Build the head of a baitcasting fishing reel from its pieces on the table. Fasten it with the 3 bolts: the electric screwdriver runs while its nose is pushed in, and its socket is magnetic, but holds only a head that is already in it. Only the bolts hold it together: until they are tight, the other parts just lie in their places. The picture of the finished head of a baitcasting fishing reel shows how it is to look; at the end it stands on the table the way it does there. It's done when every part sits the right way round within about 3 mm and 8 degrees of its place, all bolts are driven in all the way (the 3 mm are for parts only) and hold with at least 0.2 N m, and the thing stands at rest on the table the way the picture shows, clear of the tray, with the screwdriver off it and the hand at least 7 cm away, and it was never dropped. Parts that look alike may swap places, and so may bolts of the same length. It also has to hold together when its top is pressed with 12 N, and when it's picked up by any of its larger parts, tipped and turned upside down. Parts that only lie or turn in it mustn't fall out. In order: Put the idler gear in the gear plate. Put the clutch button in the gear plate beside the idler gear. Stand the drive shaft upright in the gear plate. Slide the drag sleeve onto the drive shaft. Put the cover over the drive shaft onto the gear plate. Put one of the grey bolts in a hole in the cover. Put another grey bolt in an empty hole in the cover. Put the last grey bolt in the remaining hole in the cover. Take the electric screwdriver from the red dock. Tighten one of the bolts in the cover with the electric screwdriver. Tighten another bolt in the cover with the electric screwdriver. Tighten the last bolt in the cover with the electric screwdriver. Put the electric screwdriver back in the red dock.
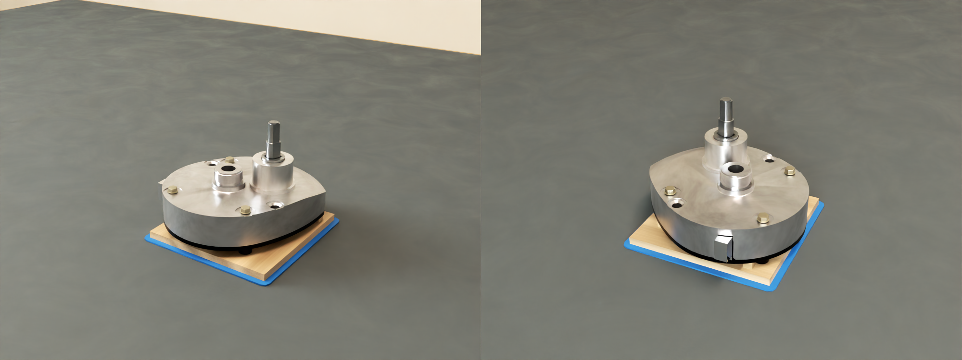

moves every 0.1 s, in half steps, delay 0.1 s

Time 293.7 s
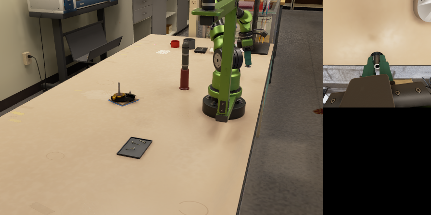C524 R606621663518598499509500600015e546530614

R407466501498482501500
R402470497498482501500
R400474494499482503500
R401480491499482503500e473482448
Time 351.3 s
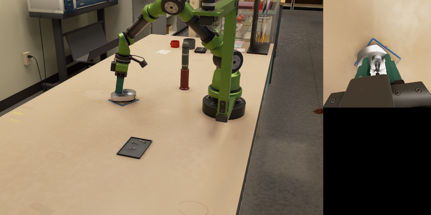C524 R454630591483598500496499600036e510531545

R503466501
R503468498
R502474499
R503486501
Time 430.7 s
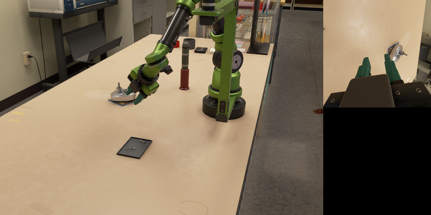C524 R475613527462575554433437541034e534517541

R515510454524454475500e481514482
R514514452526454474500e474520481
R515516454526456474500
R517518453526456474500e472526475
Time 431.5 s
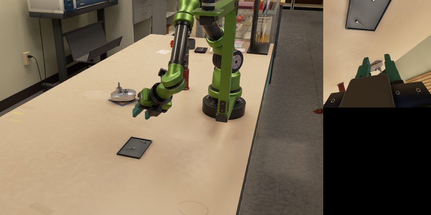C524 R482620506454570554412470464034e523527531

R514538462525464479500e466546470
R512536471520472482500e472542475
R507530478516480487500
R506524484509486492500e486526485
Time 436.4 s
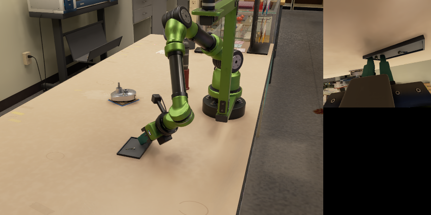C524 R484637497449567554427500432015e511544522

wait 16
R501504502
R501504502500500500494
hold
R500504500501500497494
hold
R501504502500500500497
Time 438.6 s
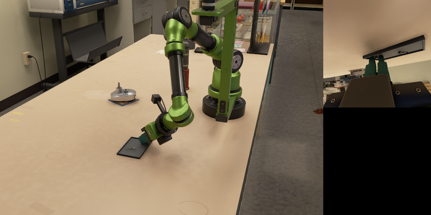C524 R484637497450567554427500432008e511544522

hold
hold
R501502502
R501496502499500498497
R500484500
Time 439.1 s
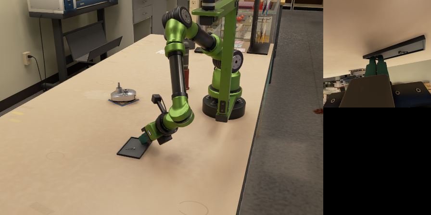C524 R484637498449567554427500432006e511544522

R500472500e503484512
R500470500
R500476500
R500486500
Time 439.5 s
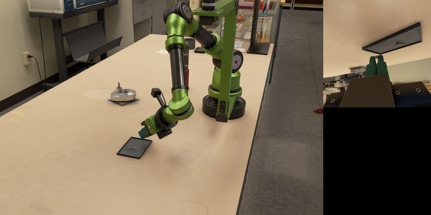C524 R484632498450568554427500432006e512541524

R500494500
hold
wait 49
R500498500
R498490504
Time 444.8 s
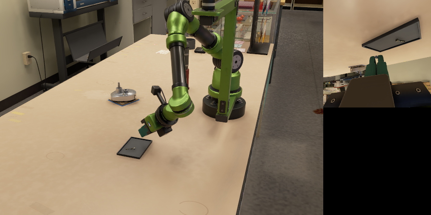C524 R484630498450567554427500432006e513540525

R495478510496502501500
R493464519493504500500
R490454528490506499500
R486444540486506500500
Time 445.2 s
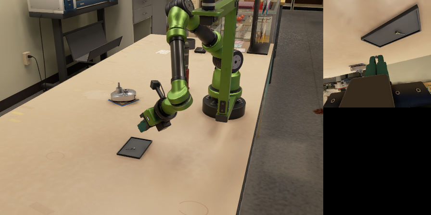C524 R483626500450569553426498433006e514535529

R482436553481508500500e524442585
R478440562478512500500
R478448569476512499500
R478456572475512498500
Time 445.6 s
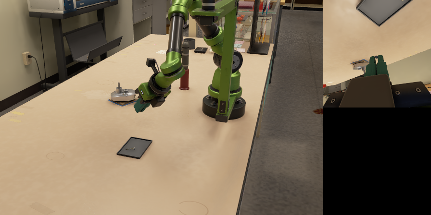C524 R479613511453576546422489439006e520523546

R479462574475514498500
R478468576473516496500
R477474577472516494500
R476480580472516494500
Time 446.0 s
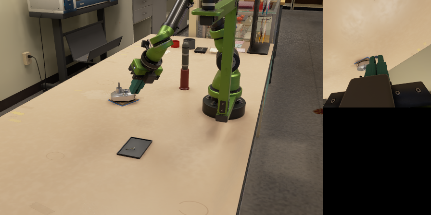C524 R475604527459585533416479450006e536513562

R478488579472516494500
R479494581473518491500
R482498581473518491500
R482502581473518491500
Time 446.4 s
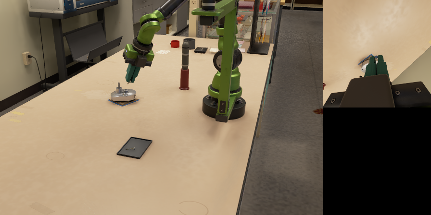C524 R470601545467593519409475466006e549510564

R482508581475518490500
R482512579473518489500
R484514578475518488500
R485518579477518486500
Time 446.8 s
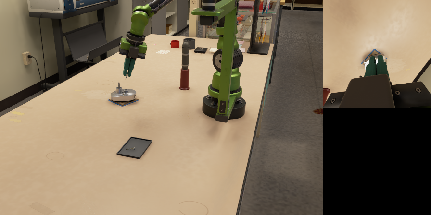C524 R465602563476597503404477484006e548511571

R488524580477518486500
R488528580478518488500
R488530580480518487500
R490536576481518486500
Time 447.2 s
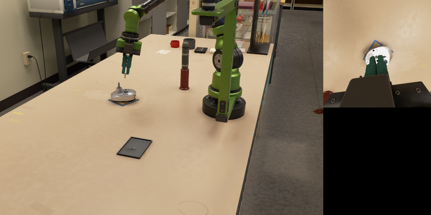C524 R462607581485598488401485501006e540516586

R492544568485516488500e469546570
R493548555489512490500
R494548542490510492500
R496542527494506494500
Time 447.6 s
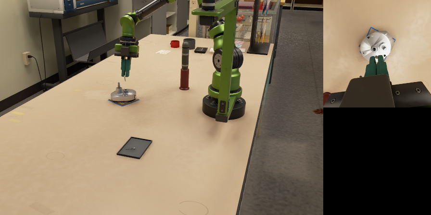C524 R461615595492597478401494514006e534525601

R498534516
R500522507500502500500
R499514503
hold
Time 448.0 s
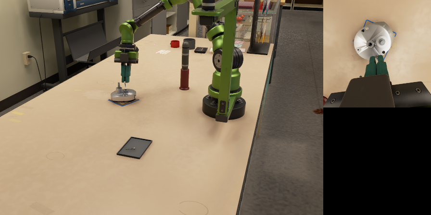C524 R460624600494596474402499518006e530530606

hold
hold
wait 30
R500502500499500498500
R500504500
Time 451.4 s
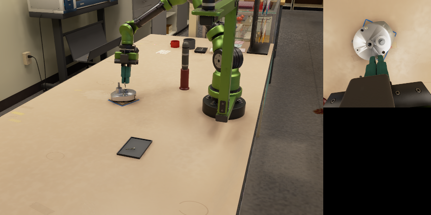C524 R460625600494597475402499518006e530531606

R502506499
R502506499
R500504500
hold
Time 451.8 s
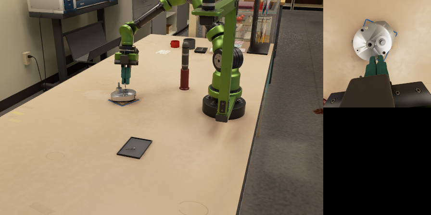C524 R460626600495596474402499518006e530531607

R499502498
hold
R499500496
R499500496
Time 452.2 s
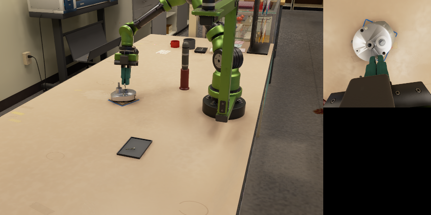C524 R460627600495596474402499518006e530531607

hold
R501500497498498501500
R500500500487498502500
R501502504473500503500
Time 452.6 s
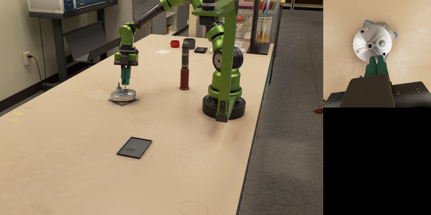C524 R460627599494596474402499518006e530531607

R501502509470500505500
R501502509471500507500
R503504508473500506500
R502506506474500505500
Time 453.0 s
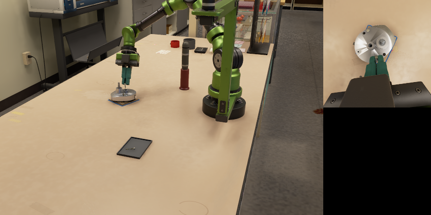C524 R460627600491588454402499517006e532538616

R502506506482500502500
R501508504489500502500
hold
hold
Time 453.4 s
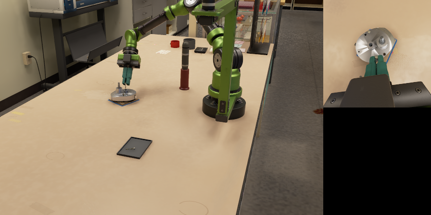C524 R460627601489580440402499517006e534544622

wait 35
R501506502
R501504502502500499500
R501500502
R500496500
R499492498504500499500
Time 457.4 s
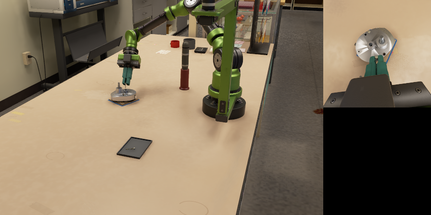C524 R460627601489579440402499518006e534545622

R499492498509500499500
R499494498513500498500
R499498496522500497500
R501500494527500497500
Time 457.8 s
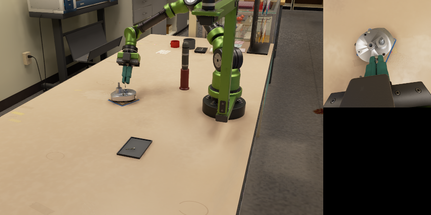C524 R460625601489584447402499518006e534541619

R501498497527500497500
R499498498522502497500
R499500498518502498500
R499500498511500498500
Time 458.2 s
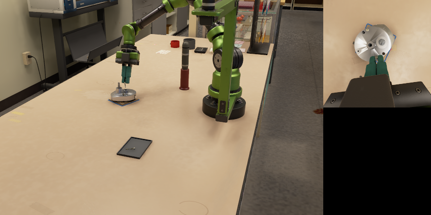C524 R460625600491593463402498518006e532534612

hold
hold
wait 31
R500502500501500502500
R500506500502500503500
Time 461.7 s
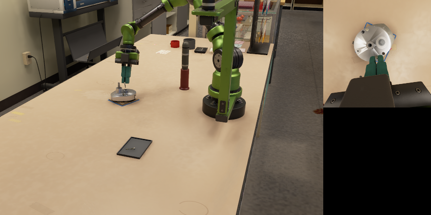C524 R460625600492594466402498518006e532533610

R502508499
R500506500499500503500
R500504500
R502502499500500500500
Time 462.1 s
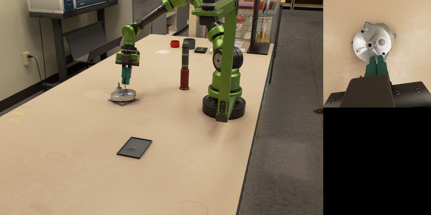C524 R460626600490594467402495518006e532533610

hold
R499500498
R498502497
hold
